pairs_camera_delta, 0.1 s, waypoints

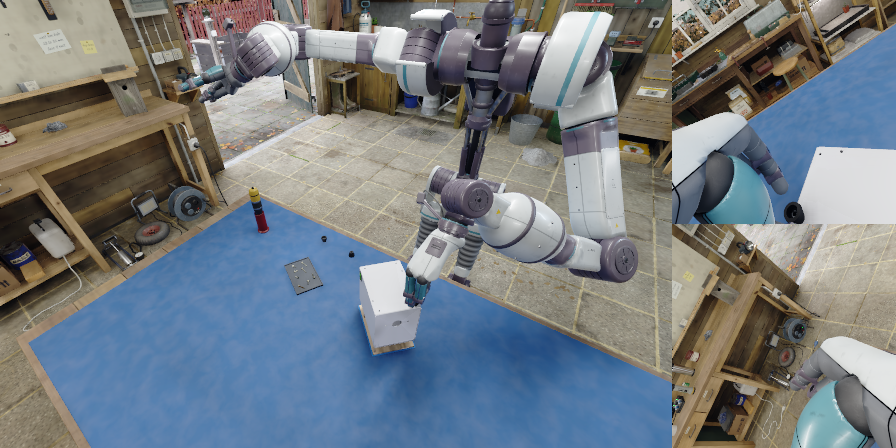R -420 -388 930, -92 40 2, -4 -16 99, 85, tips 21 -13 152, 22 130 153, 8 54 93. L 196 168 749, 0 80 60, 60 -48 64, 19, tips 21 -30 153, 23 -86 155, 9 -54 91. Base. Camera 843, -5 -77 -64

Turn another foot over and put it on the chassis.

R: position x=+0 y=+0 z=+0 grip=+1 middle middle_x=+0 middle_y=+0 middle_z=+1 | L: position x=-2 y=-42 z=-22 rotation rx=+0.5 ry=+0.2 rz=-0.7 grip=+1 thumb thumb_x=+0 thumb_y=+0 thumb_z=+0 index index_x=-1 index_y=+0 index_z=+0 middle middle_x=+0 middle_y=+0 middle_z=+1 | base forward=+0 left=+0 turn_left=+0.0
